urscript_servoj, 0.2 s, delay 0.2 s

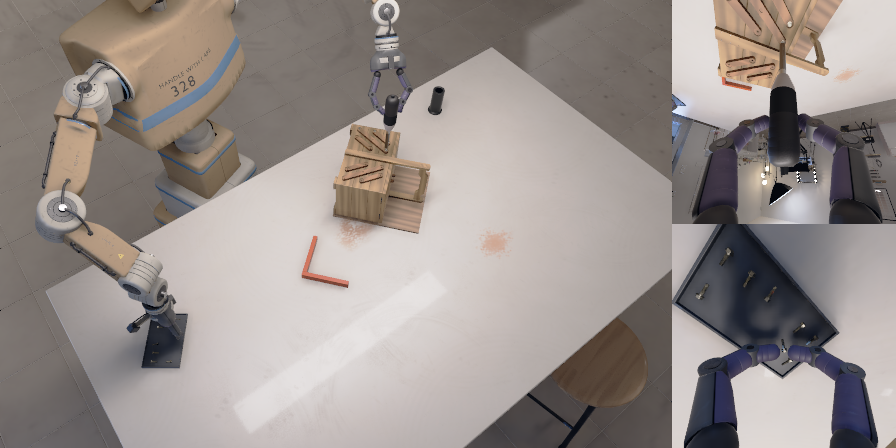R joints 77 64 -107 76 -63 3 -61, 332 -517 772, -6 2 -100, -96 28 6, 7, tips 0 -12 130, 0 12 130. L joints 114 34 -105 77 -52 20 6, 578 187 1092, 40 -46 -79, 74 67 -1, 28, tips 0 22 145, 0 -22 146. Torso joints 510. Base. Camera 996 -780 2135, -28 47 -84, 85 52 0
servoj([1.3459, 1.1114, -1.8631, 1.3254, -1.1025, 0.0462, -1.0586]) # right
rq_move(240) # right
set_thumb([0.000, -0.012, 0.130]) # right
set_index([0.000, 0.012, 0.130]) # right
servoj([1.9866, 0.5919, -1.8406, 1.3388, -0.9048, 0.3463, 0.1026]) # left
rq_move(199) # left
set_thumb([0.000, 0.022, 0.145]) # left
set_index([0.000, -0.022, 0.146]) # left
set_torso([0.510])
set_base([0.000, 0.000, 0.0000])

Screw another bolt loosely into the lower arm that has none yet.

servoj([1.3448, 1.1121, -1.8630, 1.3265, -1.1005, 0.0451, -1.0583]) # right
servoj([2.0046, 0.5841, -1.8380, 1.3219, -0.9213, 0.3656, 0.1002]) # left
rq_move(229) # left
set_thumb([0.000, -0.005, 0.133]) # left
set_index([0.000, 0.018, 0.124]) # left
